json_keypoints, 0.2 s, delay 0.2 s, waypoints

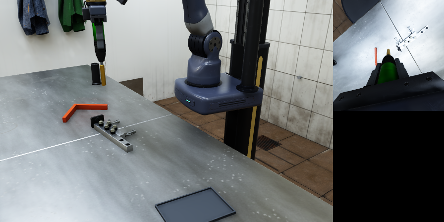R 515 103 1031, 0 1 -100, 11 99 1, 37. Base. Camera 699 1122 1218, -35 -85 -39, -92 38 0
{"arm": {"points": [515.6, 102.4, 1151.3, 512.1, 75.0, 1031.1, 518.2, 131.4, 1031.5]}, "base": [0.0, 0.0, 0.000]}

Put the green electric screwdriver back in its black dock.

{"arm": {"points": [507.0, 12.7, 1164.2, 504.9, 2.7, 1044.2, 507.4, 22.7, 1044.2]}, "base": [0.0, -0.2, 0.000]}
